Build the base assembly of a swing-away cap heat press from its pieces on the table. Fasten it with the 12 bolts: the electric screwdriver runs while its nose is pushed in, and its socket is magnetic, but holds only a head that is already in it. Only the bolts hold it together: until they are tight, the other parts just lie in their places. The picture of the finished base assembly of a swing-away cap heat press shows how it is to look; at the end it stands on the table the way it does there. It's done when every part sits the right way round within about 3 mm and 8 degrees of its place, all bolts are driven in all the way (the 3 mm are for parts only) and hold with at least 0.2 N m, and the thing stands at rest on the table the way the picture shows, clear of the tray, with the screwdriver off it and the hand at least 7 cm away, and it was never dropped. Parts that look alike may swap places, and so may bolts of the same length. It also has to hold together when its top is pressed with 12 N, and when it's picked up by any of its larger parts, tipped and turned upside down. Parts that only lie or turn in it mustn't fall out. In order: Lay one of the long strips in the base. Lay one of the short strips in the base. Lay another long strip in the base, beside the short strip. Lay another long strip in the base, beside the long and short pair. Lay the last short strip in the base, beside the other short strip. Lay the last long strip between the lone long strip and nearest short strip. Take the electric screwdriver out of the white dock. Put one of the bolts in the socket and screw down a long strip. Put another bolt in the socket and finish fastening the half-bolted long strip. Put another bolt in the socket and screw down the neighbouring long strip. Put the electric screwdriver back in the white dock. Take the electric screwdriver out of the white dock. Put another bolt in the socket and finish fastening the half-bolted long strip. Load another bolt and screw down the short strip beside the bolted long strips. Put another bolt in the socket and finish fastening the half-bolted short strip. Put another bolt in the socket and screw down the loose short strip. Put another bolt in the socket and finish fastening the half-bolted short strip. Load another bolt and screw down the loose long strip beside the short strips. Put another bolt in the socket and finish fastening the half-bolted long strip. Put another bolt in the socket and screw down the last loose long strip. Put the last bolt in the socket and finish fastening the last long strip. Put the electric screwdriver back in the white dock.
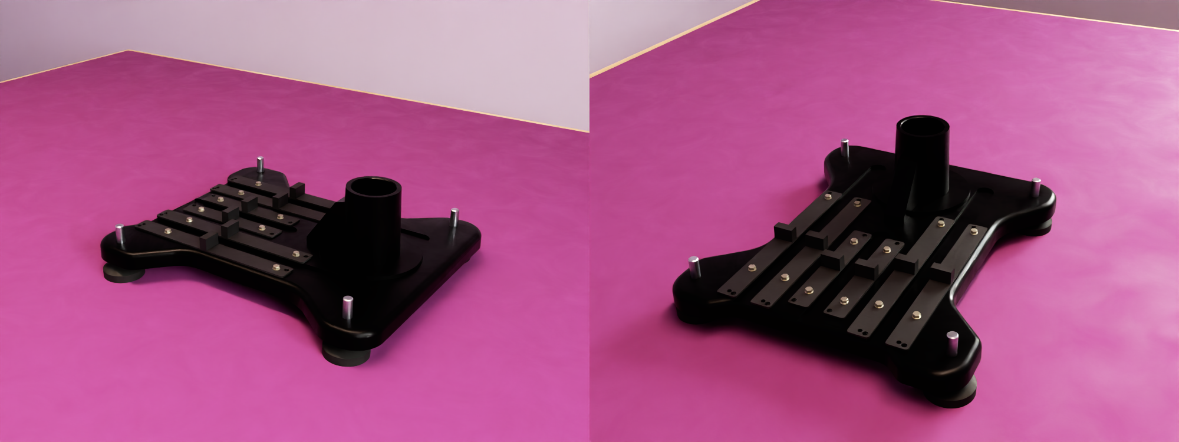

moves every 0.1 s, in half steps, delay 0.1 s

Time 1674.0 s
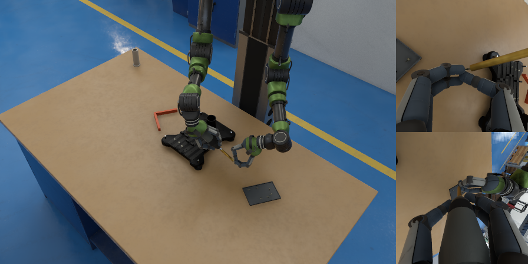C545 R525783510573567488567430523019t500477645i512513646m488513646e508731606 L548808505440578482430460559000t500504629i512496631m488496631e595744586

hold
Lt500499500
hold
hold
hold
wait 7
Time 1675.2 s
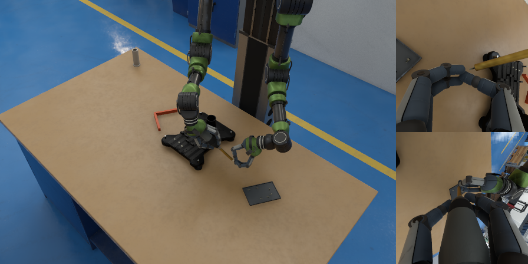C545 R524782510574567488567430523019t500477645i512513646m488513646e508731606 L548808505440578482430460559000t500504629i512496631m488496631e595744586

hold
hold
hold
hold
hold
hold
hold
hold
hold
hold
hold
hold
hold
hold
hold
hold
Rt500524490
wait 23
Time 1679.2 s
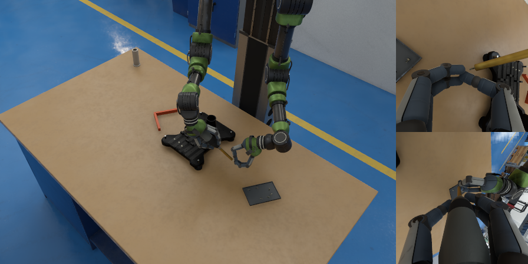C545 R524782510574567488567430523019t500477645i512513646m488513646e508731606 L548808505440578482430460559000t500504629i512496631m488496631e595744586

hold
hold
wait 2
R497494504 L504500503
R491488506500500502500 L508506501
R484484511499498504500 L515510499498502498500
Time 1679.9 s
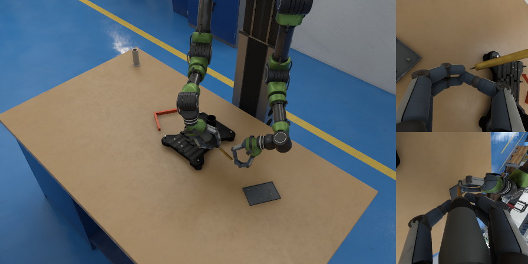C545 R524781510573567488567430523019t500477645i512513646m488513646e508731606 L548808505440578482430460559000t500504629i512496631m488496631e595744586

R482486519499496506500 L519512496497504493500
R481490527498492510500 L522512490496506489500t500501500
R481496535497488514500 L525514486495510485500t500503500i500497500m500498500
R480498543498486520500 L530514483493514482500t500506501i500494500m500495500
R480502551498484522500 L536514480492516478500t500507501i500492500m500493500
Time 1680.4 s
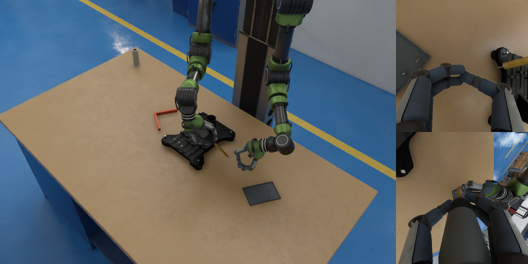C545 R520780515569572491571435528019t500477645i512513646m488513646e507733609 L553812502445582483430466563000t500506629i512495630m488495631e595744583

R479502555497484526500 L539512477492516476500
R476504561497482526500 L541512477493516472500
R472502562497482526500 L541510475493516472500t500502500
R470502563496482524500 L539510475493516472500
R470502561496484524500 L538510473493516474500
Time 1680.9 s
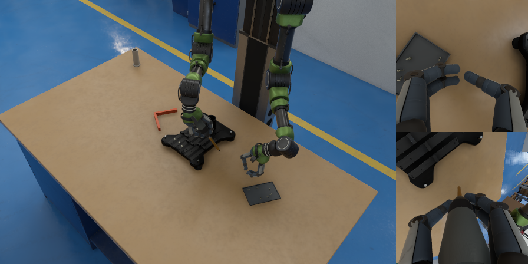C545 R515781526557582497577448537019t500477645i512513646m488513646e509737619 L561815497457589484433481572006t500512630i512488630m488489631e595745577

R470502559496486522500 L534510472495516475500
R473500556496486520500 L532512471495516475500
R475500554496484520500 L528514471494514477500
R477502555496484522500 L528516471494514477500
R482502554497484526500 L528516471493514474500
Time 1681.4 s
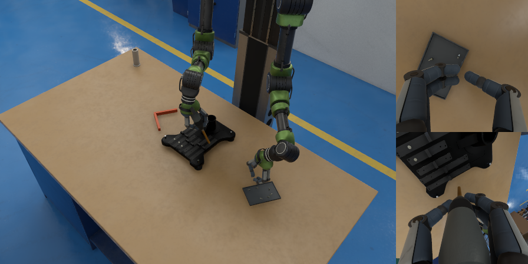C545 R508782539541591500579464549019t500477645i512513646m488513646e511741631 L570819490474595484441498581007t500513630i512488631m488489631e595744569

R484502552499484526500 L530516469493514472500
R484498550501484529500 L532516471493514472500
R487498548503484529500 L534514470493516472500
R487496546503484529500 L536512470493516472500
R488496542503484527500 L534512470493516472500
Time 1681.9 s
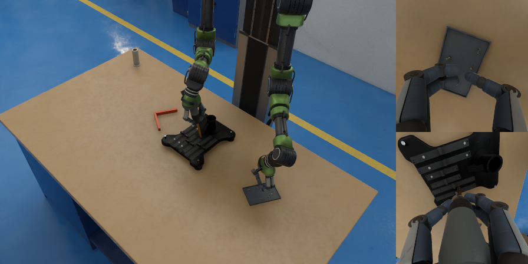C545 R504783550521598504578481559019t500477645i512513646m488513646e513744642 L577823483492598481452513587007t500513630i512488631m488489631e594743562

R487500538503486525500 L532510473493516474500
R488504530502490521500 L529508477494514477500
R492514523501492515500 L524508480496510481500
R495520515500496508500 L517510487496508487500
R498526510 L509514494
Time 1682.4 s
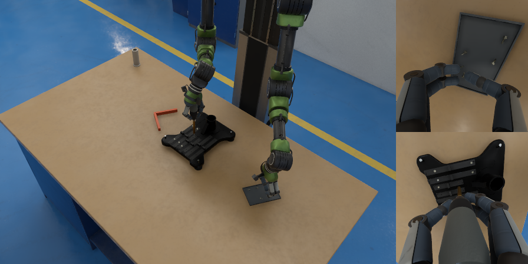C545 R501785557504600507575492566019t500477645i512513646m488513646e515744649 L584825477507597477465524590007t500513630i512488631m488489631e593742556

R499522506500500502500 L504514499499502496500
R499514504 L502510500498500498500
hold
hold
hold
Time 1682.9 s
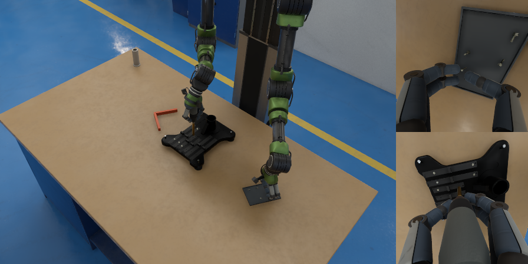C545 R500789557503600507575493566019t500477645i512513646m488513646e515745651 L585828476509597476467526591007t500513630i512488631m488489631e593741555

hold
hold
hold
hold
hold
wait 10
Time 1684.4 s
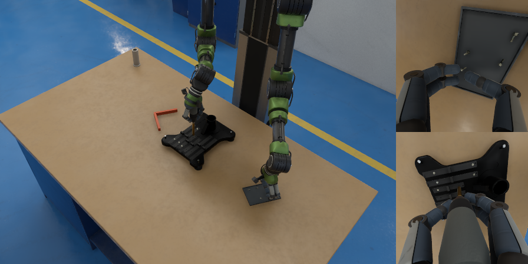C545 R500789557503600507575493566019t500477645i512513646m488513646e515745651 L585828476509597476467526591007t500513630i512488631m488489631e593741555

hold
hold
hold
hold
hold
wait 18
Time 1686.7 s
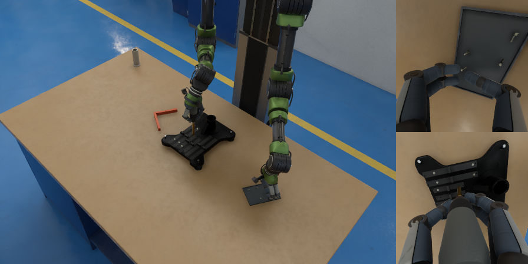C545 R500789557503600507575493566019t500477645i512513646m488513646e515745651 L585828476509597476467526591007t500513630i512488631m488489631e593741555

hold
hold
hold
hold
hold
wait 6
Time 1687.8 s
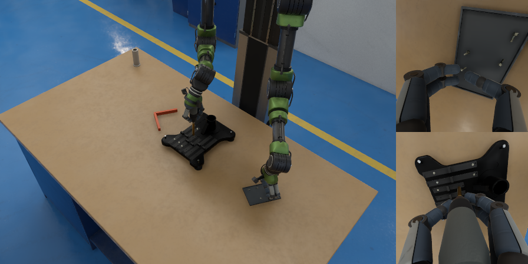C545 R500789557503600507575493566019t500477645i512513646m488513646e515745651 L585828476509597476467526591007t500513630i512488631m488489631e593741555

hold
hold
hold
hold
hold
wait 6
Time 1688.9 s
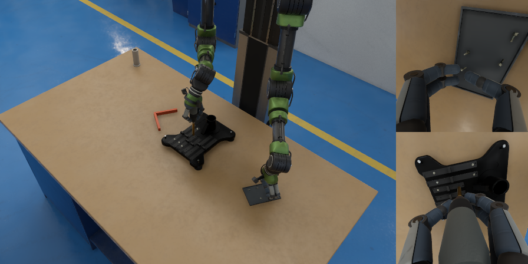C545 R500789557503600507575493566019t500477645i512513646m488513646e515745651 L585828476509597476467526591007t500513630i512488631m488489631e593741555

hold
hold
hold
hold
hold
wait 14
